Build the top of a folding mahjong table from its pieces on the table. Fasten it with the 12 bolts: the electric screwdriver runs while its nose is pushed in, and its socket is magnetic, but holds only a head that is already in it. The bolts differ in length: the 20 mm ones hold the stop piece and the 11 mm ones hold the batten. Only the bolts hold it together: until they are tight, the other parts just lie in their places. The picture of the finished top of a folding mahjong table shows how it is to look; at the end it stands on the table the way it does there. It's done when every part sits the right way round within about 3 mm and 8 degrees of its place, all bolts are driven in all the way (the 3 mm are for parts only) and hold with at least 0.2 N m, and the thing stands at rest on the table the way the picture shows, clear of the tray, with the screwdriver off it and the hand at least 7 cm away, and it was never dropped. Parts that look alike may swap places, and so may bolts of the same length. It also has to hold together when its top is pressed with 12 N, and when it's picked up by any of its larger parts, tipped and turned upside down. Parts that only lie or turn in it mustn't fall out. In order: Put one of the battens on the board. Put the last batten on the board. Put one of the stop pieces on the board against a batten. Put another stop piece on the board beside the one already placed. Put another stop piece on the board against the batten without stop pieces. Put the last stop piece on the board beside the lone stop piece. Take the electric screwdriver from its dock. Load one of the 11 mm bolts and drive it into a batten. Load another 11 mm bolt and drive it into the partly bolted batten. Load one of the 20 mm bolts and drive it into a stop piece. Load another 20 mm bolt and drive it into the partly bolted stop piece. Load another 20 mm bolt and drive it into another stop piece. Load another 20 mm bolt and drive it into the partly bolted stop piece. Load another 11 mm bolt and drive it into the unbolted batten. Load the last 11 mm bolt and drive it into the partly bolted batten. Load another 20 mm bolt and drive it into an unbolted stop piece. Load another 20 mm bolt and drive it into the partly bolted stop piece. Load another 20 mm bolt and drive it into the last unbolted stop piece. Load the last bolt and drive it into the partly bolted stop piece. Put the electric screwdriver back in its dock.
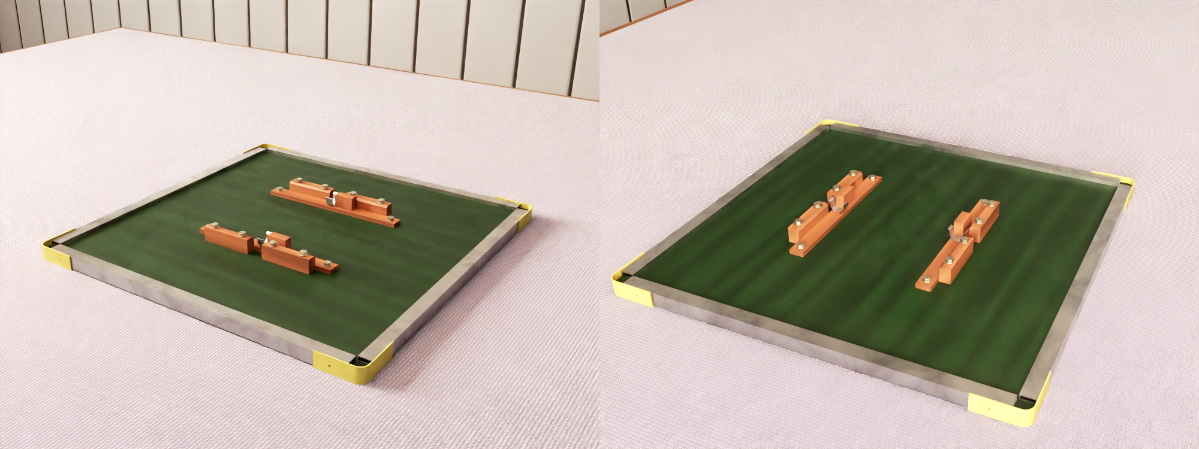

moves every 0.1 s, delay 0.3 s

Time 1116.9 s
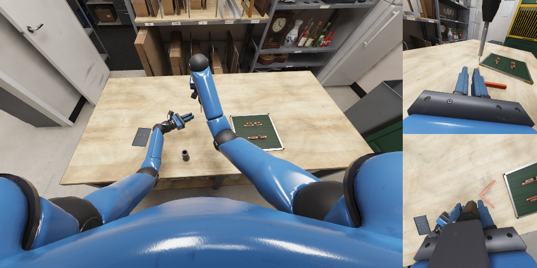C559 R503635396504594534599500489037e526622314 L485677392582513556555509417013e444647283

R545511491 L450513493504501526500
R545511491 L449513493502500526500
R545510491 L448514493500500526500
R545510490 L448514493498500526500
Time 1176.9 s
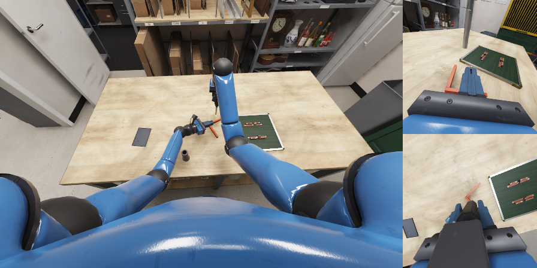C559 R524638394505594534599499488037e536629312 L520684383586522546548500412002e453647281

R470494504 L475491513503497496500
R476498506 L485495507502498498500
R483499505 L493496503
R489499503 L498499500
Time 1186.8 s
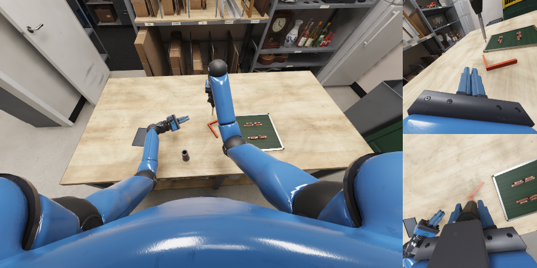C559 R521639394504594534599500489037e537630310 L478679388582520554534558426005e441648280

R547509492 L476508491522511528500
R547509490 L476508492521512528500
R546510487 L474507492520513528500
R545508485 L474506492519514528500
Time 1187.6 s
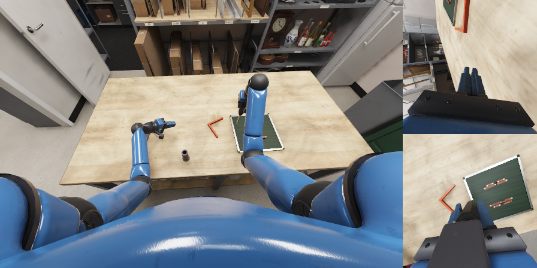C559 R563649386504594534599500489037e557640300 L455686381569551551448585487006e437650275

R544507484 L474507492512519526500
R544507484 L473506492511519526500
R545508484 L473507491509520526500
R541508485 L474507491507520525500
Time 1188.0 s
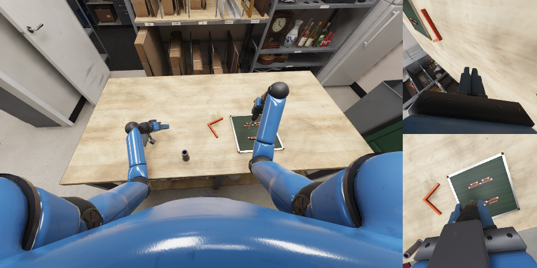C559 R584653379504594534599500489037e565643294 L443689378558566548419555521006e436650274

R534509487 L474507492505521524500
R523508491 L473507491504522523500
R511505495 L473507491502523522500
R503502498 L473507491500524521500
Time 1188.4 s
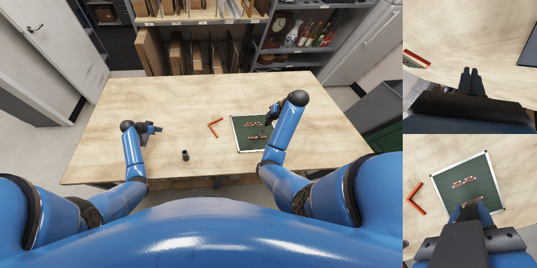C559 R603658372504594534599500489037e572644290 L431693374544579543417517553006e434650274

L473507490499524520500
L473506490498524519500
L473506490496525518500
L473506489493525516500
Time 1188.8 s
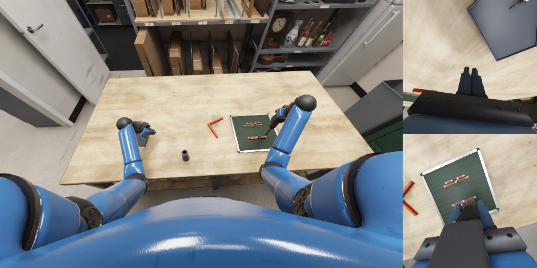C559 R610661369504594534599500489037e574645288 L419696370529590533440490580006e433648277

L473505489491525514500
L475505489491524512500
L478505491491522510500
L483503492491517507500
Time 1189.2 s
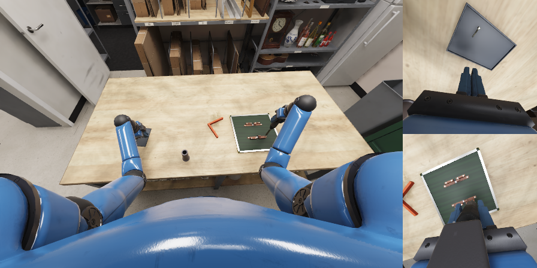C559 R610661369504594534599500488037e574645288 L407699366513597519479484596006e430646281

L489501495494511504500
L494500497497506502500
L498500498498502501500
hold
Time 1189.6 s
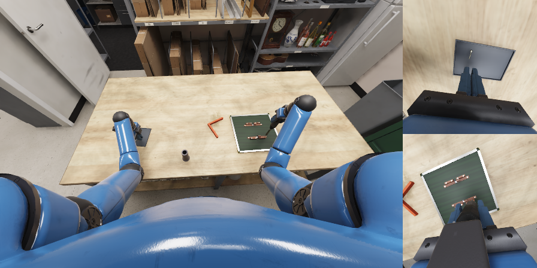C559 R610661369504594534599500488037e575645288 L397701362502600502513498599006e428643286

hold
hold
hold
hold
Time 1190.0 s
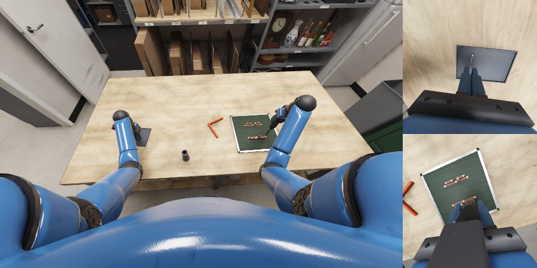C559 R610661369504594534599500488037e574645288 L396701361500600499518501598006e427642288

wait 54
R500500498 L498503500
R500503497 L494508501
R499504498 L491512501500499499500
R499503499 L491512501501498499500
R500503499 L493510500
R500502499 L497507500
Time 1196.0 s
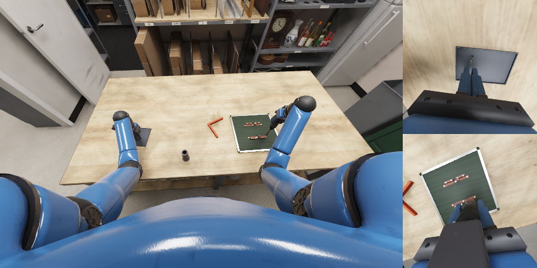C559 R610662369504594534599500488037e574645287 L395703361500600499518501598006e426641289

R501500499 L500505500
R502499500 L500504500
L498503500
R498498501 L496501501
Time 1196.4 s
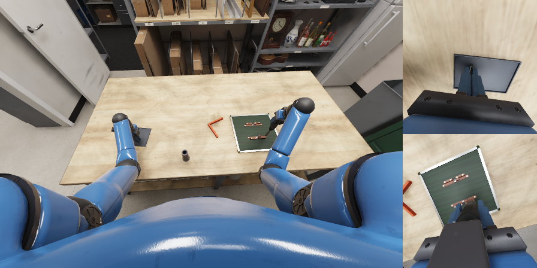C559 R610664369504594534599500488037e574646286 L392707362502600499517500599006e425640290

R497498500 L497501500
R498498497 L499502499
R499499496
R501499497 L500501499500500500494
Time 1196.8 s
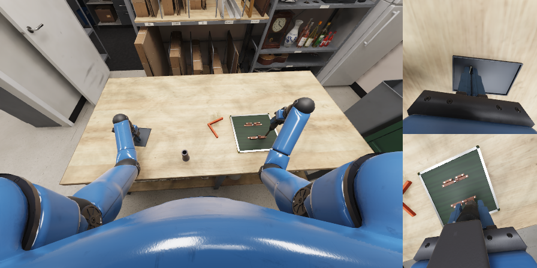C559 R610664369504594534599500488037e574645286 L392709362501600499517500599006e424640290

R502498499
R502498501
R501498502
R499498502
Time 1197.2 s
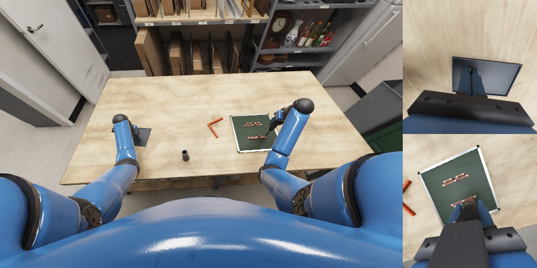C559 R609664368504594534599500488037e573646286 L391709362501600500517500599006e424640291

hold
R498499499
R499499498
R499500498
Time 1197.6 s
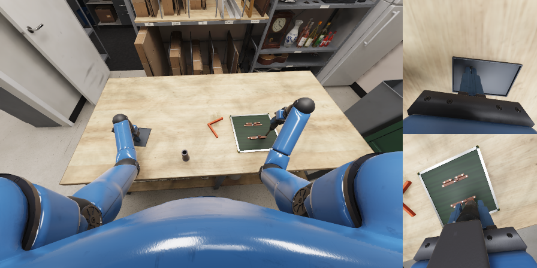C559 R610664369504594534599500488037e574645286 L391709362501600500517500599001e424640290

R500500499
hold
hold
hold
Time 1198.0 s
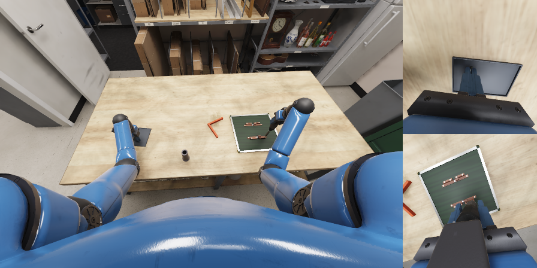C559 R610664369504594534599500488037e574646286 L391709362501600500517500599002e424640290

hold
hold
hold
hold
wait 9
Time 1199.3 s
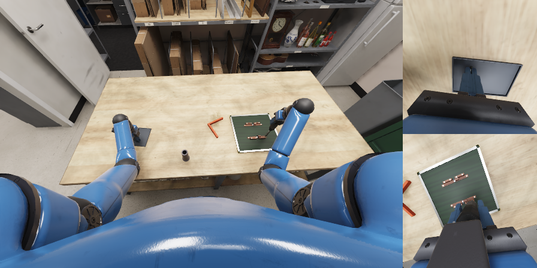C559 R610665369504594534599500488037e574646286 L391709362501600500517500599002e424640290

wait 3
R499500500
R499502500
R499503499
R499503499
R500502500
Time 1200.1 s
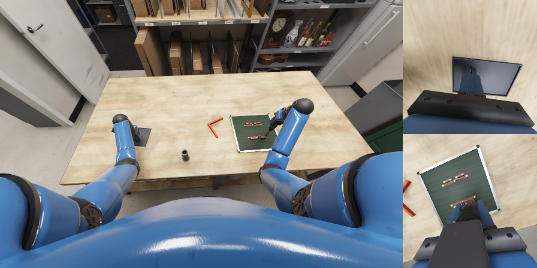C559 R610665369504594534599500488037e573646286 L391709362501600500517500599002e424640290

R500500500
R500499500
R499499500
hold
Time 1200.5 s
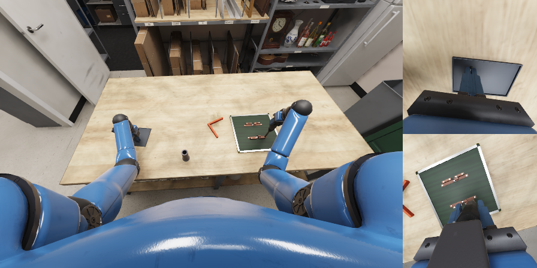C559 R610667369504594534599500488037e573646285 L391709362501600500517500599002e424640290

R498499499
R499499498
R500499498
R501499499
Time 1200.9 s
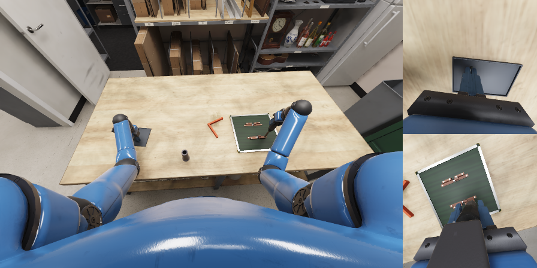C559 R610667369504594534599500488037e573646285 L391709362501600500517500599002e424640290

R501499500
R501499501
R500499501
R499499501
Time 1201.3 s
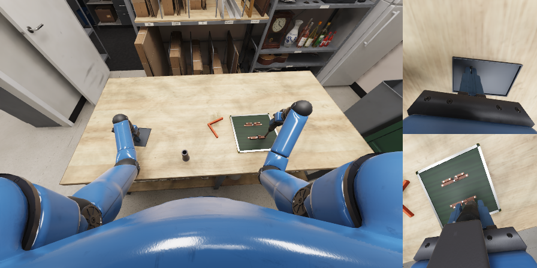C559 R610667369504594534599500488037e573646285 L391709362501600500517500599002e424640291

R499499500
R499499499
hold
R500500499
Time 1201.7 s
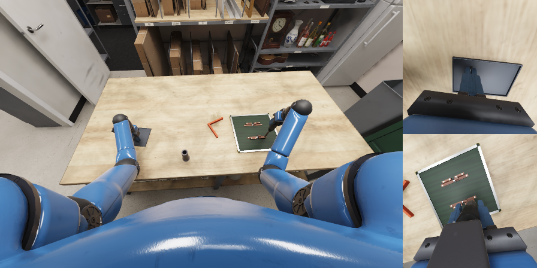C559 R610667369504594534599500488037e573646285 L391709362501600500517500599002e424640291

hold
hold
hold
hold
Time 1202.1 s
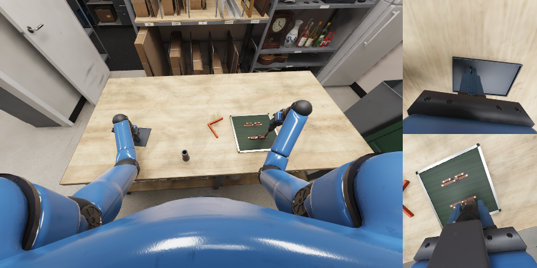C559 R610667369504594534599500488037e573646285 L391709362501600500517500599002e424640291

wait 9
R500501500 L500499500
R500502500 L500496500
R500503500 L503490500502499501500
R500504500 L508485500504496501500
R500504500 L517483502508491500500
R501504500 L527483502513486500500
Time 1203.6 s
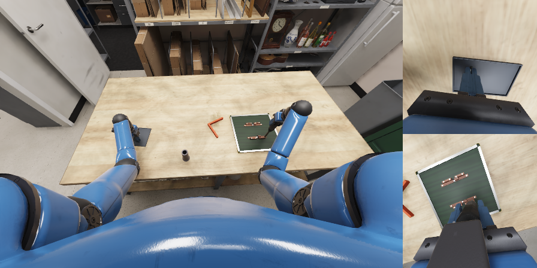C559 R610667369504594534599500488037e573646285 L391708362501600499517500599002e424640291

L537486502516482497500
L546489502516478493500
R500504500 L550490502515477489500
L550490502514477487500
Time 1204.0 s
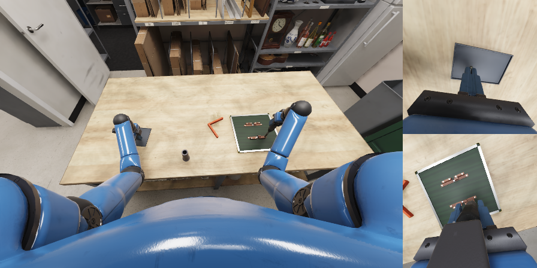C559 R610668369504594534599500488037e573646285 L399701363499599512503488599002e430646282

L550490501512478484500
L551490501510479482500
L551490501507480480500
L551490501506481478500
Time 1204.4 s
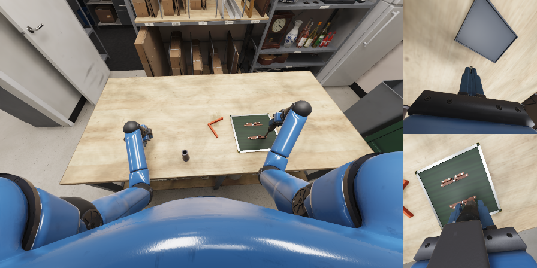C559 R610668369504594534599500488037e573646285 L420697363504593536467468589002e440653267

L552490500504482477500
L552490499502483476500
R500504500 L552489499500483475500
L552489499498484474500
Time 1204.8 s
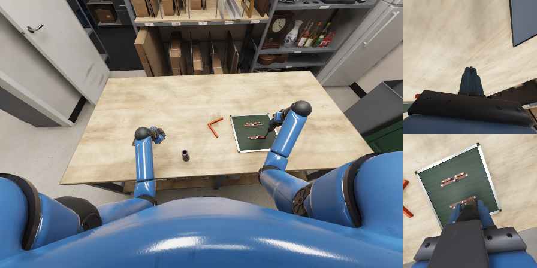C559 R610668369504594534599500488037e573646285 L442692363517585550432473568002e444655256

L552489500496485473500
L551491499494486473500
R500504500 L550494498492487473500
L549498498489487474500
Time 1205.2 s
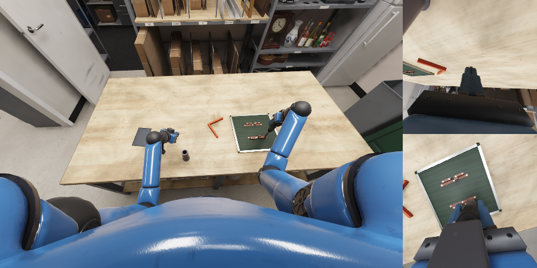C559 R610668369504594534599500488037e573647285 L465687363533575557412503547002e446656250

L548503497486488475500
L547506497485488476500
L546508497483488476500
R500504500 L545508498482489477500
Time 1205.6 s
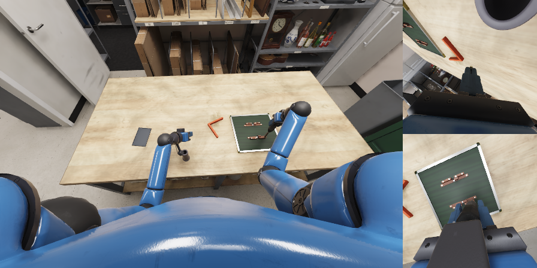C559 R610669369504594534599500488037e573647285 L488685362549566558413543524002e447656250

L545508498481489478500
L545508497479489479500
L545508497478489480500
L545509497477489480500
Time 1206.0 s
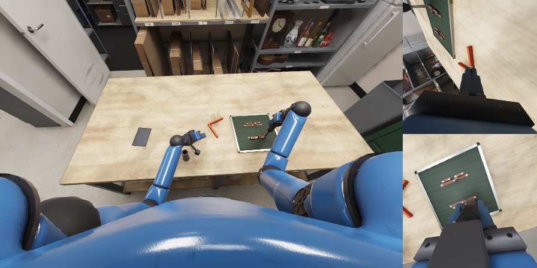C559 R610669369504594534599500488037e573647285 L508688360561559552433574494002e449655254

R500504500 L545509497476488481500
L545509498475488482500
L544509498475488483500
L544508497474488484500
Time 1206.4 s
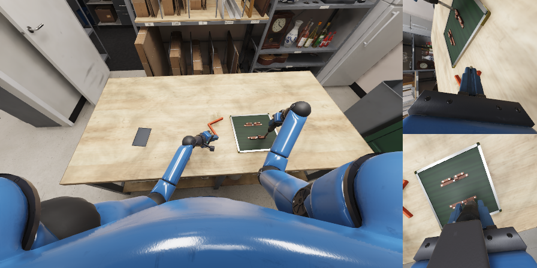C559 R610669369504594534599500488037e573647285 L528691358571555545463583457002e454654260

L544508497472487485500
R500504500 L544509498471487487500
L543510498472487488500
L542510498472486489500
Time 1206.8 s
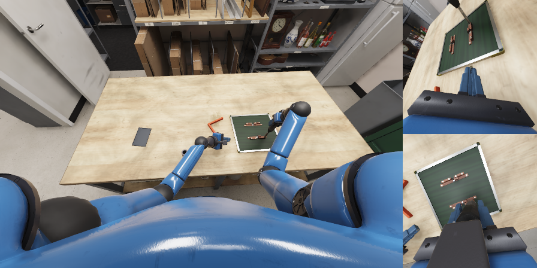C559 R610669369504594534599500488037e573647285 L548695357577551538495565424002e461651268

L536510497475488492500
L529510498479491494500
L519510499486494497500
R500504500 L509509500493496499500
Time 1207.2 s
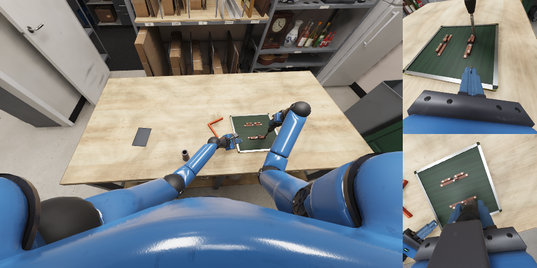C559 R610669369504594534599500488037e573647285 L568699356580551532523525406002e473645277

L503508500
L501505500
R500504500 L500504500
L500504500
